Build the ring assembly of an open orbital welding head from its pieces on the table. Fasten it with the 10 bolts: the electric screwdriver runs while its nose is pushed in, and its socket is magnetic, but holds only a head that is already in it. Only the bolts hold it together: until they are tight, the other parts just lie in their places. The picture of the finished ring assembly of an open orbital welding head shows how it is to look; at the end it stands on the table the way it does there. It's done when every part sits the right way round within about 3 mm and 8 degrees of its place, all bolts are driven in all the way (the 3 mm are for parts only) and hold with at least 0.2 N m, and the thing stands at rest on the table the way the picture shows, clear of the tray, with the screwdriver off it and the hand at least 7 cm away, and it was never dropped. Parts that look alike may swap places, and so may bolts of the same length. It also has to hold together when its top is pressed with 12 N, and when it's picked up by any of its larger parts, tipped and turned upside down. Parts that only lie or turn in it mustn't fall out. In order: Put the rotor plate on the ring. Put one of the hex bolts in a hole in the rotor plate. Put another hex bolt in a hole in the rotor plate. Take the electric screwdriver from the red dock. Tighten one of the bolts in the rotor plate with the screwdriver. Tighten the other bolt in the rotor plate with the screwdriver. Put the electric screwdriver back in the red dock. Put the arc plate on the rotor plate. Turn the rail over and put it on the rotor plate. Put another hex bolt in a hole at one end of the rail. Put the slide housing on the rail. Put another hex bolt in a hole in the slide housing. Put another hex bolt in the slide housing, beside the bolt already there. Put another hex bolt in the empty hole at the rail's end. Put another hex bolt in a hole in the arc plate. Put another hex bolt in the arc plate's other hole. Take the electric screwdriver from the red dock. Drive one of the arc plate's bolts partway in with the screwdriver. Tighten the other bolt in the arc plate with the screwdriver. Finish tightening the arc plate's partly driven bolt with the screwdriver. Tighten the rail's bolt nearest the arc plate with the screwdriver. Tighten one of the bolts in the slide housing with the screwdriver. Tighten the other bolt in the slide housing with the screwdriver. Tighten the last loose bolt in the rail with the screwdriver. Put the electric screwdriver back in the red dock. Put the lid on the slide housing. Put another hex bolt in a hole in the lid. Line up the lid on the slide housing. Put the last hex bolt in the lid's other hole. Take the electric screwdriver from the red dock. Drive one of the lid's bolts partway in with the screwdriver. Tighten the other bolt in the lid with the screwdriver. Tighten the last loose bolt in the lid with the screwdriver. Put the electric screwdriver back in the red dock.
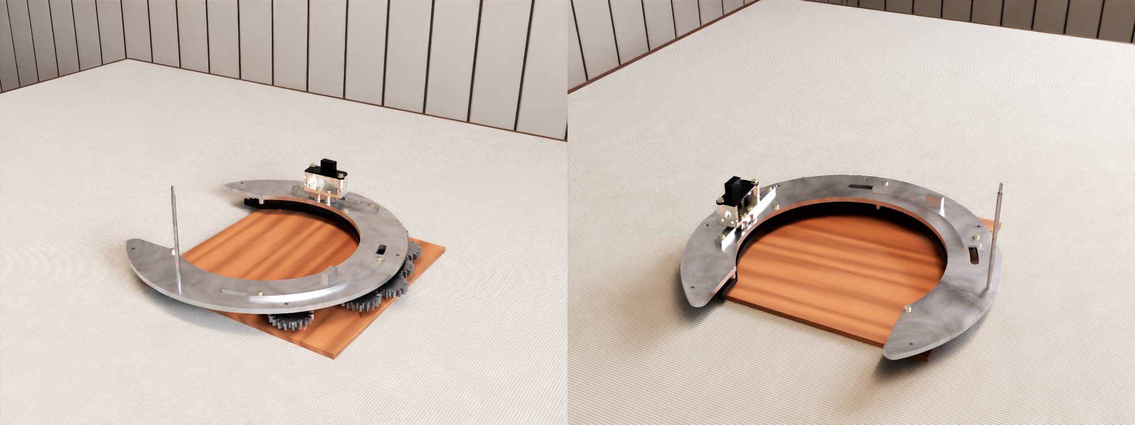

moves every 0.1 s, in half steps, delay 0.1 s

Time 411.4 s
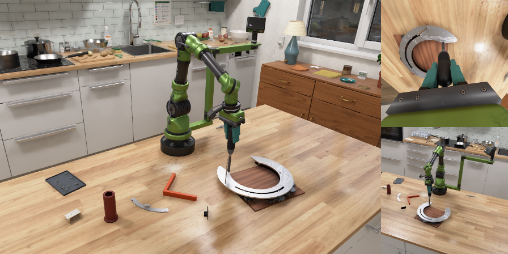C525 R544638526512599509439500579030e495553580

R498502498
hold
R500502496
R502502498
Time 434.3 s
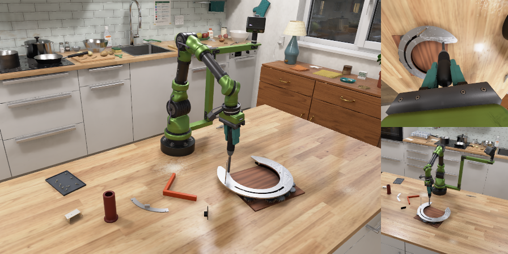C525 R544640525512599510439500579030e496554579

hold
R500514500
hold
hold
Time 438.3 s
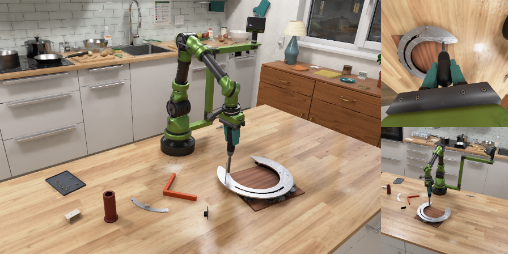C525 R544641525512599510439499579030e496554579

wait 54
R500508500
R500502500
R500490500
R500478500
R506462500
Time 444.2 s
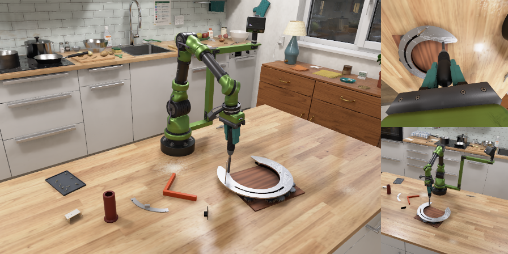C525 R544639525512599510439500579030e496554579

R516450499500498500500
R532446500500494500500
R550448502500492500500
R570460501500490500500
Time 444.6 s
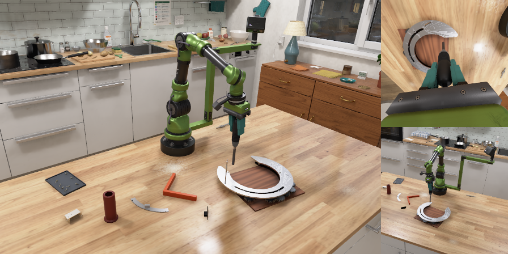C525 R550628525512599510436500577030e496553580

R588474503500488500500e539512461
R596488503500486500500
R598498502500486498500
R598504504500486498500
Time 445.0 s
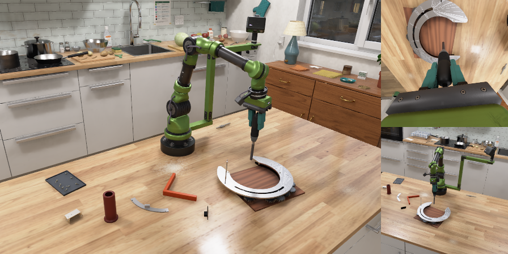C525 R569624526510599511429499571030e504556572

R590504503500488498500
R580512502498490498500
R572522500498490498500
R558528500500490500500
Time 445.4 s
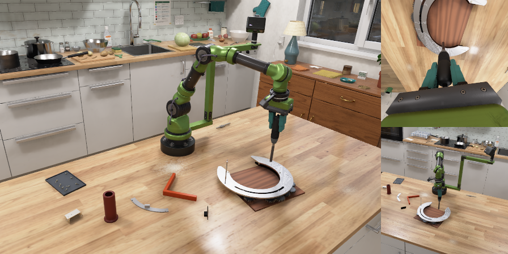C525 R588626526510599512423500564030e517563564

R544530501500494500500
R530532500500496500500
R518530501
R508522501
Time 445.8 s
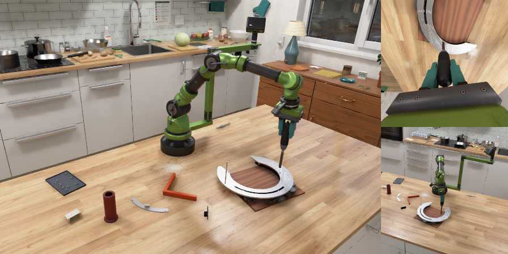C525 R597633526509599513420500560030e525569560

R502514500
R500508500
hold
hold
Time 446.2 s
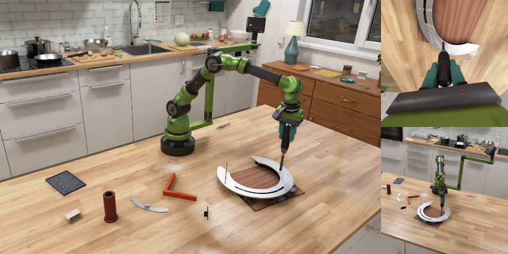C525 R598636526509599512420500560030e526570559

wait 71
R498504500
R498510500
R500510500
R500510500
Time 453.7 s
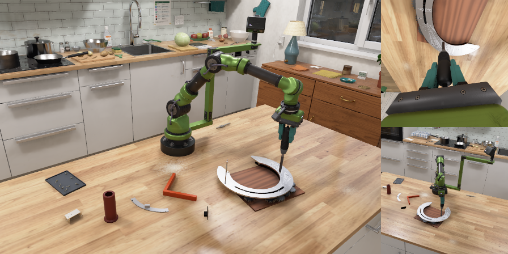C525 R598637526509599512420500560030e526570559

R500512500
R500514502
hold
hold
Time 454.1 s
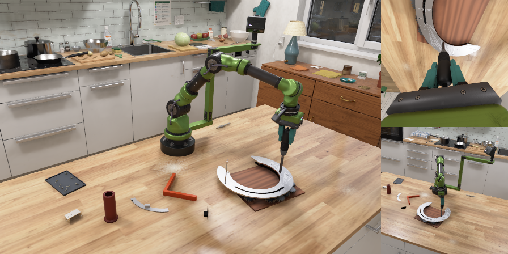C525 R598639526510599512420500560030e526570559

R500508500
hold
R500510500
hold
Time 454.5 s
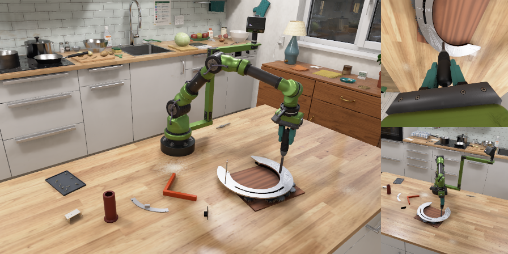C525 R598639526509599512420500560030e526570559

R500510500
hold
hold
R498510500
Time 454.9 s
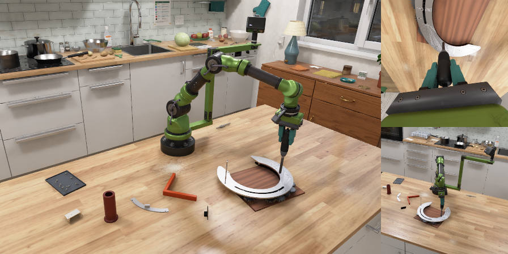C525 R598639526509599512420500560030e527570559

R498512500
hold
hold
R500512500
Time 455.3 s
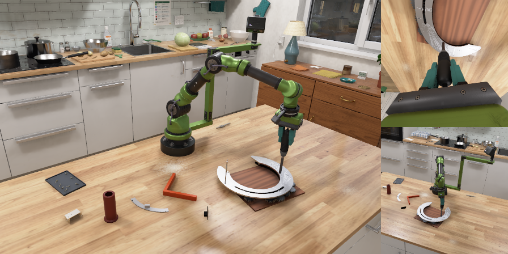C525 R598640526510599512420500560030e526570559

R500512500500500500500
R500512500
hold
R500512500
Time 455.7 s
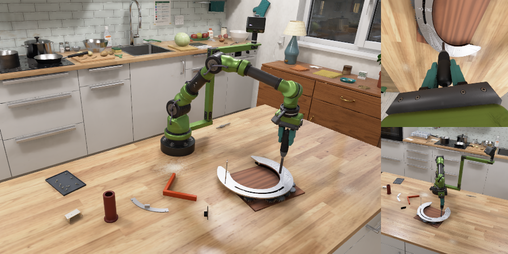C525 R598640526509599512420500560030e527570559

hold
hold
hold
hold
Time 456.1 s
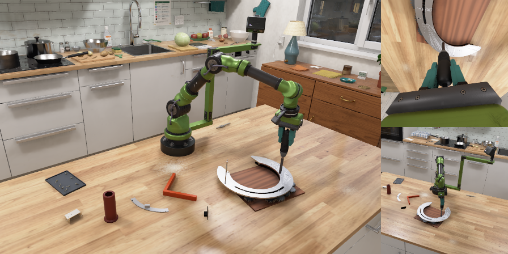C525 R598640526509599513420500560030e527570559

hold
hold
Re491502483
hold
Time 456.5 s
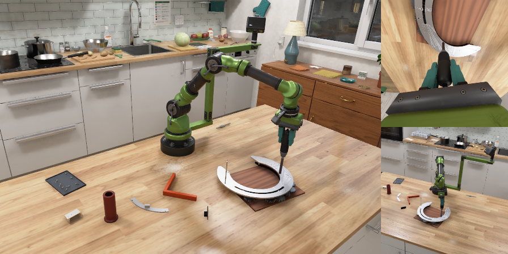C525 R598640526509599512420500560030e527570559

hold
R500512500
hold
R500510500
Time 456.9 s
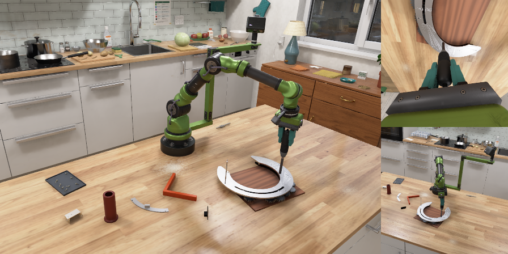C525 R598640526509599512420500560030e525570557

hold
hold
hold
hold
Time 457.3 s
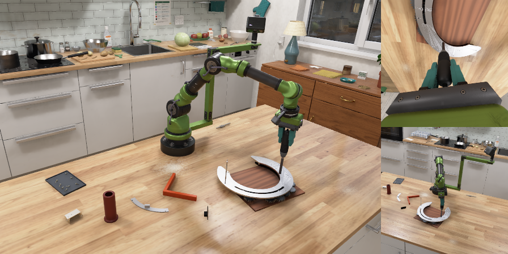C525 R598640526509599512420500560030e525570557

hold
hold
hold
hold
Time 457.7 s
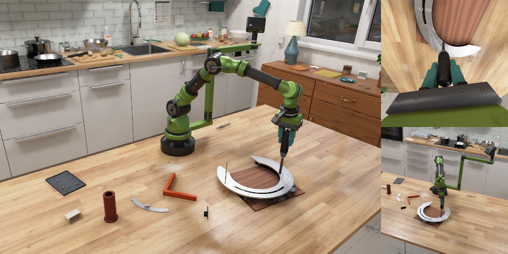C525 R598640526509599512420500560030e526570557

hold
hold
hold
hold
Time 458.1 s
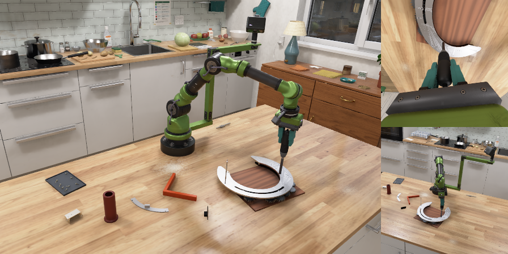C525 R598640526509599512420500560030e525570557

hold
R500510500
hold
hold
R500512500
hold
hold
R500510500
hold
hold
R500512500
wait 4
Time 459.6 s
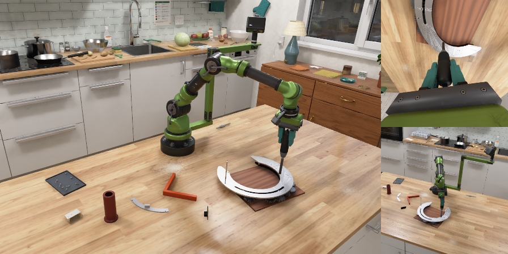C525 R598641526509599512420500560030e525570557

Re495502490
hold
hold
hold
hold
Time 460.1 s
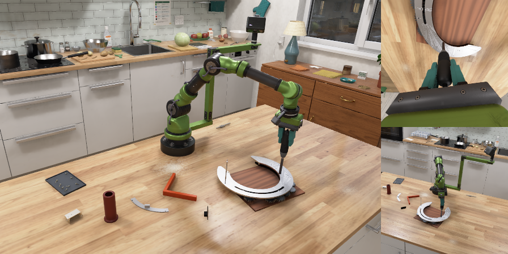C525 R598641526509599512420500560030e525571556

hold
hold
hold
hold
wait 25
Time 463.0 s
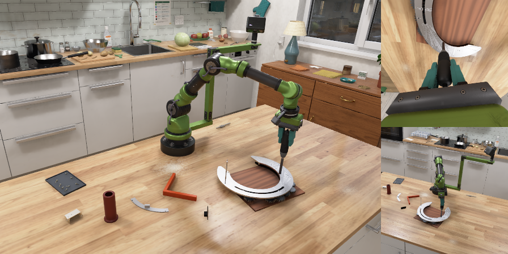C525 R598641526509599512420500560030e525571556

hold
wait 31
R500510500
R500504500
R500496502
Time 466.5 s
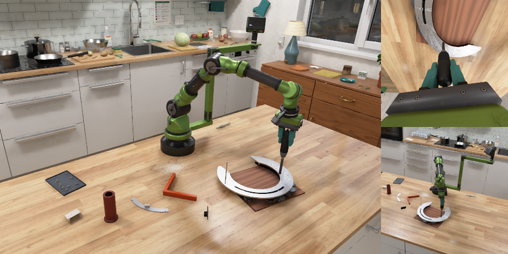C525 R598641526509599512420500560030e525571556

R500486502
R498474500
R490456497500504500500
R479452490500508500500
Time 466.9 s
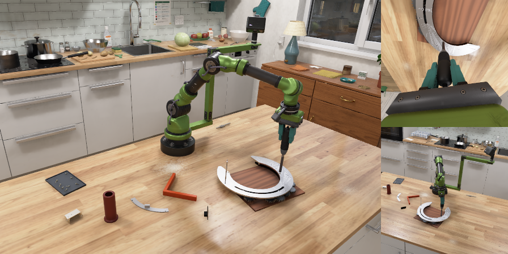C525 R598636526510599512420500561030e524570556

R463450483500512500500
R448448478500514500500
R438446473500518500500
R432444471502522500500
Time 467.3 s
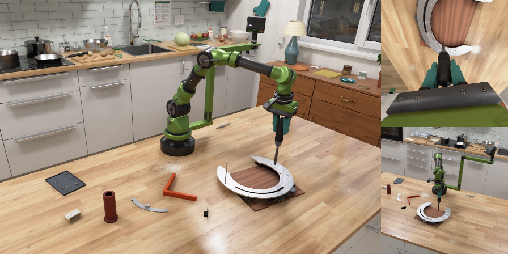C525 R588625522511599511427500568030e518565559

R428442470502522500500
R426444470500524500500
R424452470500526500500
R420462468500526500500
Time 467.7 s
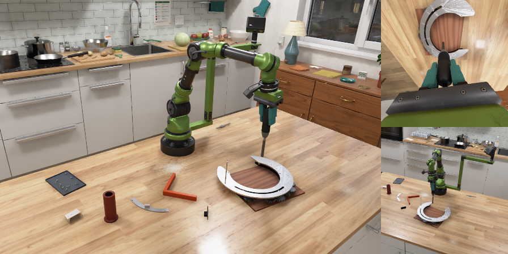C525 R572613516513599509441501581030e508560563

R418472466500526502500
R416478465500528502500
R414484465500528500500
R415486463500528500500
